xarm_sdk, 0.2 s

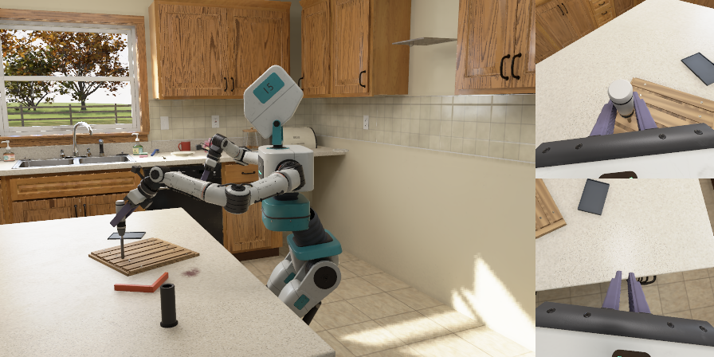R 418 -270 170, 41 0 -91, 0 -100 0, 14. L 708 253 160, 67 -26 -70, -37 -93 0, 32. Base. Camera 361 2025 594, -12 -98 -16, -99 12 -1
right.set_servo_cartesian([417.9, -270.1, 169.7, 179.9, -24.4, 0.0])
right.set_gripper_position(93)
left.set_servo_cartesian([708.1, 252.5, 159.8, -179.8, -45.6, -21.7])
left.set_gripper_position(215)
base.move(0.0, 0.0, 0.0)

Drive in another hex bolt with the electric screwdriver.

right.set_servo_cartesian([418.4, -269.9, 169.5, 179.8, -24.4, 0.0])
left.set_servo_cartesian([708.4, 253.5, 153.0, -180.2, -45.0, -21.4])
left.set_gripper_position(0)
